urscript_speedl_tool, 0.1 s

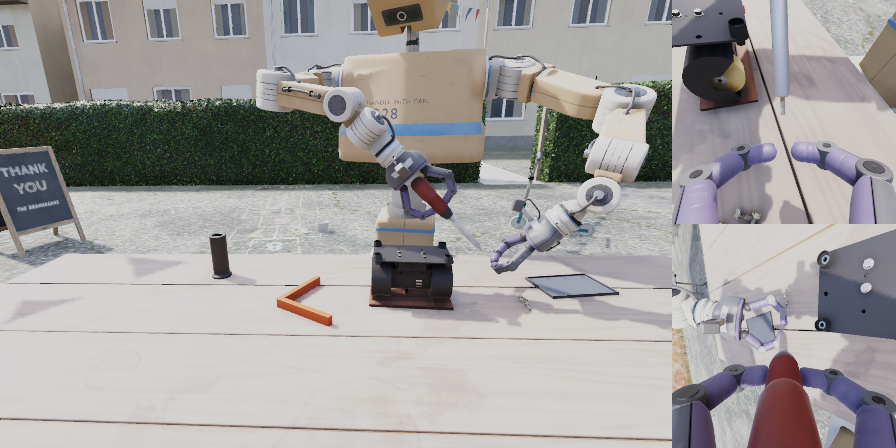R 225 189 740, 68 71 -16, -70 70 15, 23, tips 0 -20 130, 0 19 130. L 330 310 712, -65 70 30, 34 -9 94, 12, tips 0 14 130, 0 -14 130. Base. Camera 366, -1 28 96, 100 2 0

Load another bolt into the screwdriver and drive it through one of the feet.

speedl(in_tool([0.000, 0.000, 0.000, 0.00, 0.00, 0.00]), a=5) # right
rq_move(238) # right
set_thumb([0.000, 0.000, 0.000]) # right
set_index([0.000, 0.000, 0.000]) # right
speedl(in_tool([0.000, 0.000, 0.000, 0.00, 0.00, 0.00]), a=5) # left
rq_move(230) # left
set_thumb([0.000, 0.000, 0.000]) # left
set_index([0.000, 0.000, 0.000]) # left
set_base([0.000, 0.000, 0.00])
